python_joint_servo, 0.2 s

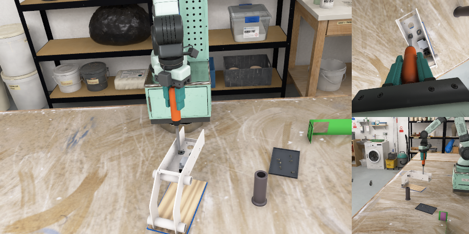R joints -8 13 -2 119 0 48 39, 385 11 1077, 1 0 -100, 54 84 0, 29. Camera 1247 88 1579, -84 -8 -54, -4 100 -8
arm.servo_j([-0.137, 0.226, -0.032, 2.072, 0.004, 0.837, 0.674])
arm.gripper.move(0.029)

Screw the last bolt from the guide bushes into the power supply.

arm.servo_j([-0.137, 0.233, -0.032, 2.077, 0.005, 0.825, 0.674])
arm.gripper.move(0.000)
